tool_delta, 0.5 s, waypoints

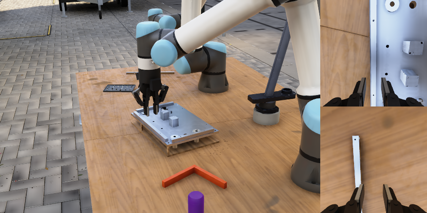R -36 570 1998, 0 100 0, -10 0 -100, 32. L -49 507 1226, 0 100 -1, 89 1 45, 26. Camera 1393, -1 38 93, 100 4 0

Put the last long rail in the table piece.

R487469501501500499500 L500500500
